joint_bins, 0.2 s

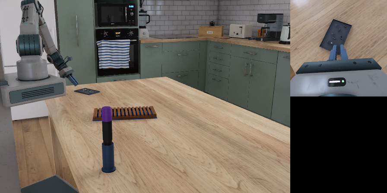R joints -64 56 -18 107 -39 39 -38, 452 248 55, 36 -53 -77, -82 -57 0, 11. Torso joints 560. Base. Camera -593 -1488 513, 67 69 -27, 72 -69 0

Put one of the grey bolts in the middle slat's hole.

107 144 115 129 117 137 148 26 128 128 128 128
